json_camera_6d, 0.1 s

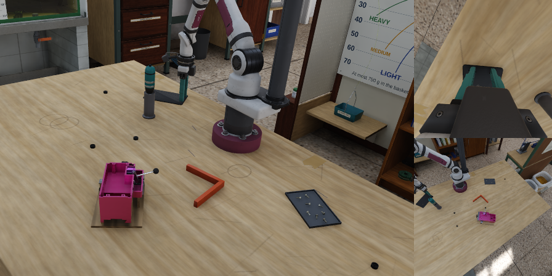R -98 -171 1676, -9 87 49, -21 46 -86, 36. Camera 699, 9 -87 -49
{"arm": {"position": [-0.098, -0.171, 1.676], "rotation": [0.973, 0.183, -0.139, -0.210, 0.461, -0.862], "gripper": 0.036}}

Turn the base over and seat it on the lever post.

{"arm": {"position": [-0.098, -0.172, 1.675], "rotation": [0.973, 0.184, -0.139, -0.210, 0.459, -0.863], "gripper": 0.044}}
